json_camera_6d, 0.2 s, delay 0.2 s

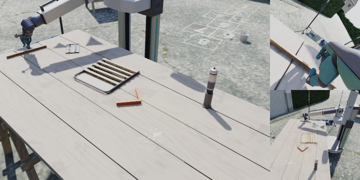R -768 -301 1876, 0 79 61, -65 -47 60, 15, tips 17 24 103, 17 71 105, 6 37 87, -9 32 78, -18 32 70. Base. Camera 853, 1 -83 -56
{"arm": {"position": [-0.768, -0.301, 1.876], "rotation": [-0.762, 0.394, -0.513, -0.647, -0.468, 0.602], "gripper": 0.015, "thumb": [0.017, 0.024, 0.103], "index": [0.017, 0.071, 0.105], "middle": [0.006, 0.037, 0.087], "ring": [-0.009, 0.032, 0.078], "little": [-0.018, 0.032, 0.070]}, "base": [0.000, 0.000, 0.000]}

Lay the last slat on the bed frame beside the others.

{"arm": {"position": [-0.770, -0.273, 1.893], "rotation": [-0.757, 0.398, -0.519, -0.654, -0.465, 0.597], "gripper": 0.014, "thumb": [0.017, 0.024, 0.104], "index": [0.017, 0.071, 0.105], "middle": [0.006, 0.037, 0.087], "ring": [-0.009, 0.031, 0.077], "little": [-0.018, 0.033, 0.071]}, "base": [0.000, 0.000, 0.000]}
